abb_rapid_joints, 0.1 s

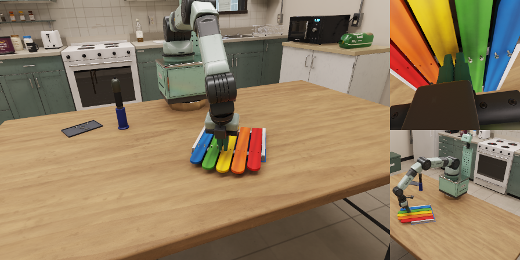R joints 3 73 -5 60 16 66 20, 557 -46 51, -28 19 -94, -56 -83 0, 6. Camera 1168 -337 431, -86 28 -43, 32 95 -4
MoveAbsJ [2.7,72.7,-5.5,60.3,15.8,65.9,20.1], vmax, fine, tool0;
g_MoveTo 6.1;

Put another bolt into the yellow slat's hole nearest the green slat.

MoveAbsJ [2.5,72.3,-5.4,61.6,15.9,65.0,20.0], vmax, fine, tool0;
g_MoveTo 0.1;
